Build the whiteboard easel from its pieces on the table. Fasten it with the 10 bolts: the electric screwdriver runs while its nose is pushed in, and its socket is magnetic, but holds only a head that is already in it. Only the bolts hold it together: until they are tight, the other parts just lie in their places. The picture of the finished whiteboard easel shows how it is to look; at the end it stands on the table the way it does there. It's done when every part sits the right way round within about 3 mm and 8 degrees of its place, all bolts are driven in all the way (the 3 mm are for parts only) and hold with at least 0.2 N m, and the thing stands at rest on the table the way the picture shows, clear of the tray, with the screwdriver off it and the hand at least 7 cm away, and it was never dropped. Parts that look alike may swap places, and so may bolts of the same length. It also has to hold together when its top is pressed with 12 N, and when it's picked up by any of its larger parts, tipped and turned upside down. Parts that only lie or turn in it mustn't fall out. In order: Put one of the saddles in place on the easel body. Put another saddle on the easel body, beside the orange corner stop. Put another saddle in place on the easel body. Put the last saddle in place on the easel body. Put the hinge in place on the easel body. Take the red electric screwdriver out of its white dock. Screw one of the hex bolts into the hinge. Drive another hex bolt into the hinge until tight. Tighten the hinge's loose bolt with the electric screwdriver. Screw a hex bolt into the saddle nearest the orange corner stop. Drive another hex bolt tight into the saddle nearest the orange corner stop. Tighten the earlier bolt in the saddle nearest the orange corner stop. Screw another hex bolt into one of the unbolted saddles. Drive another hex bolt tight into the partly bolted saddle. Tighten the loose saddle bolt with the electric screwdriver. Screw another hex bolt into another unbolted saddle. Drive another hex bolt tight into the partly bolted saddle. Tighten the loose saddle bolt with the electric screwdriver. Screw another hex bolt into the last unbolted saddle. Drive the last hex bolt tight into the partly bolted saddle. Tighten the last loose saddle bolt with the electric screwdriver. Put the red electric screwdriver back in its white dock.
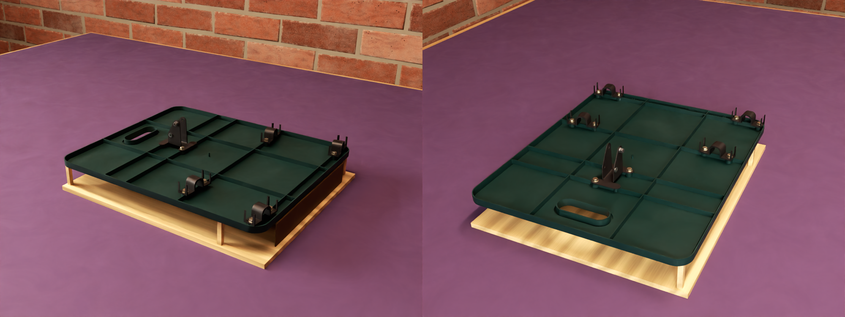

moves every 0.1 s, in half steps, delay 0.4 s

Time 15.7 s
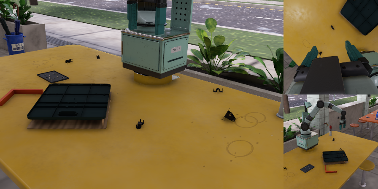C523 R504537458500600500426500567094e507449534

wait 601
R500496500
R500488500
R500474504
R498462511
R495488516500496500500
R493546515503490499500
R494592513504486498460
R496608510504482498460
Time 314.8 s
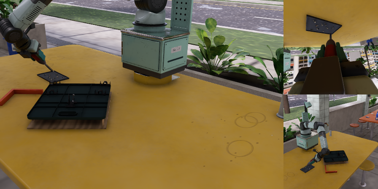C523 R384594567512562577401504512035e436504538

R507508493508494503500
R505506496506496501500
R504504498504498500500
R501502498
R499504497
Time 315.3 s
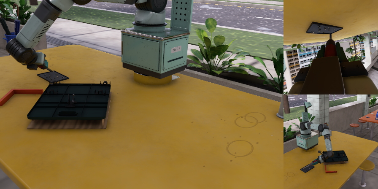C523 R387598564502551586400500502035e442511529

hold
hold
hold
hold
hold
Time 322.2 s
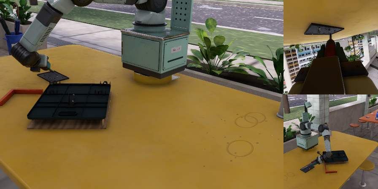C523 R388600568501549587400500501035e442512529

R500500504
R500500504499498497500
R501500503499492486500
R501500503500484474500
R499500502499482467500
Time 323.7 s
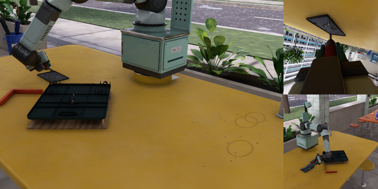C523 R388600569501549587412542477035e439510533

R502502501501518533500
R500500500501518533500
R500500500499518532500
R500500500499520532500
R500500500499518532500
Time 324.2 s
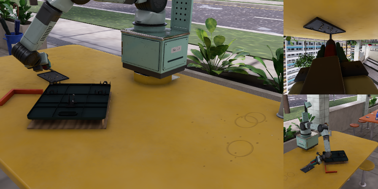C523 R388600570500548587401514493035e441511530

R500500500499518532500
R500500500499518532500
R500500500499518532500
R500500500499518532500
R500500500499520532500
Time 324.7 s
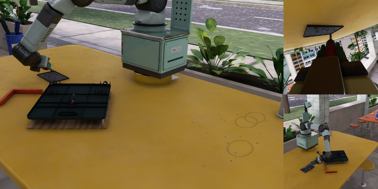C523 R388600570500548587401487508035e442512528

R501500498500516526500
R501504498504504505500
R499508497506492483500
R499508497507486474500
R499510497508486472500
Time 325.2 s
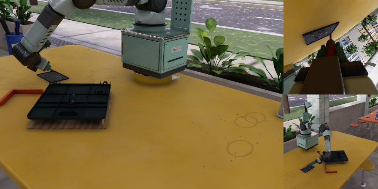C523 R388600570501548588413456525035e444514526

R500510496508488472500
R499508497508488472500
R501504498503488472500
R500500500501490475500
R499498497499494486500
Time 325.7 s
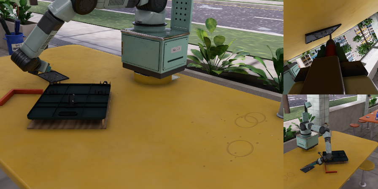C523 R388603569501541591404474513035e443520526

R499496494
R500494488
R499492486
R501492484500500500500
R501492484497500501500
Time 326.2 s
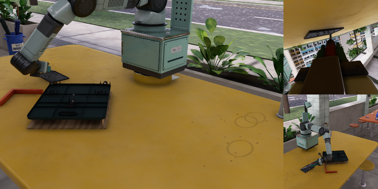C523 R388603568501540592401491505035e442521527

R500492481496500500500
R499492483496500500500
R498494487
R499496490
hold
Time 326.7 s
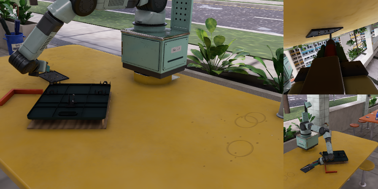C523 R388602563501542591401491505035e443520526

hold
hold
hold
Re492494509
hold
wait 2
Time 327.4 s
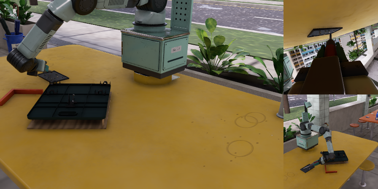C523 R387601561501543590401491505035e443519526

hold
hold
hold
hold
hold
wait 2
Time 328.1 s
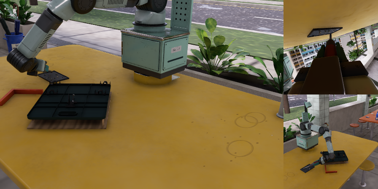C523 R387601561501543590401491505035e442519528

hold
hold
hold
hold
hold
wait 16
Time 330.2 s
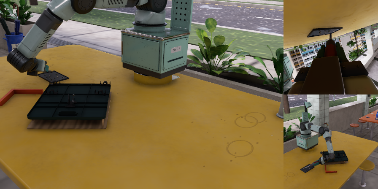C523 R387601561501543590401491505035e442519527

hold
hold
hold
hold
hold
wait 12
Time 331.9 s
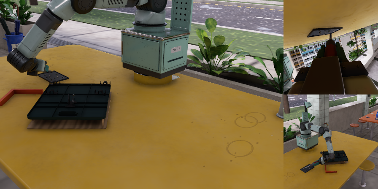C523 R387601561501543590401491505035e442519527

R500492496
R504484490
R507472481
R513460471497500501500
R523438455489498498500
R531422446484498495500
R538414439477496495500
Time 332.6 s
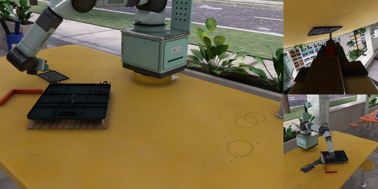C523 R388598559501543590401491505035e443516527

R542420439473496495500
R544428436471496494500
R545440434469494493500
R547452435468492494500
R547458435468492494500
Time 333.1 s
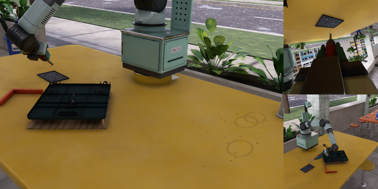C523 R397579545500558581400495503035e452491526

R549466436469494493500
R548470438469492493500
R547476440468490494500
R547480440468490494500
R548482438470492495500
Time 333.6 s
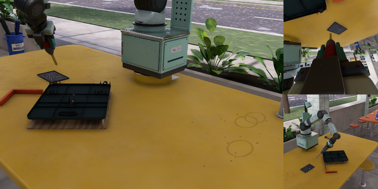C523 R410566528499580561400501498035e462470532

R547482440470490495500
R545486446470490495500
R546490444467490496500
R546494444469488497500
R546498444472488497500
